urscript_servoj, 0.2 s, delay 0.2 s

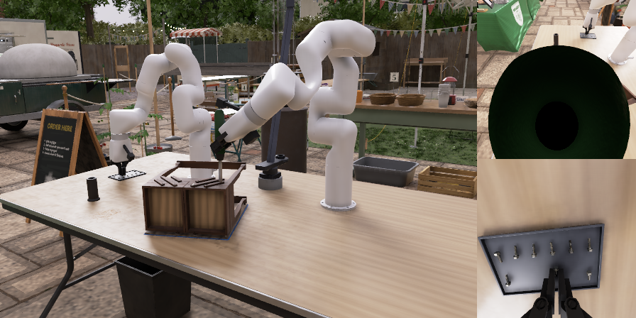R joints -82 8 16 148 -7 23 -139, 220 -681 28, 0 -3 -100, 98 -18 0, 4. L joints 4 -9 -1 129 56 67 69, 479 142 283, 3 -78 -63, -100 -4 0, 29. Camera 1466 958 544, -77 -59 -23, -60 80 -3
servoj([-1.4360, 0.1363, 0.2808, 2.5782, -0.1301, 0.4095, -2.4249]) # right
rq_move(242) # right
servoj([0.0757, -0.1579, -0.0227, 2.2562, 0.9854, 1.1768, 1.1964]) # left
rq_move(171) # left

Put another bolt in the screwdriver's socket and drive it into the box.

servoj([-1.4322, 0.1327, 0.2815, 2.5880, -0.1294, 0.4039, -2.4212]) # right
rq_move(255) # right
servoj([0.0777, -0.1536, -0.0207, 2.2691, 0.9926, 1.1637, 1.1809]) # left
rq_move(255) # left
